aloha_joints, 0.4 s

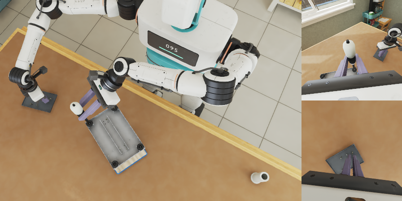R joints 89 64 -105 76 -86 75 -145, 490 -476 33, 0 0 -100, 41 91 0, 8. L joints 129 -4 -109 97 -108 52 87, 501 -182 304, 68 -39 -62, -51 -86 -1, 29. Torso joints 311. Base. Camera 624 176 1220, -30 -16 -94, -49 87 0
[2.245, -0.068, -1.895, 1.693, -1.893, 0.899, 1.518, 0.23, 1.562, 1.120, -1.837, 1.320, -1.502, 1.309, -2.530, 0.07, 0.311, 0.000, 0.000, 0.000]

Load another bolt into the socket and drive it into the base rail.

[2.244, -0.068, -1.895, 1.695, -1.897, 0.900, 1.522, 0.00, 1.563, 1.126, -1.837, 1.333, -1.505, 1.309, -2.522, 0.07, 0.311, 0.000, 0.000, 0.000]
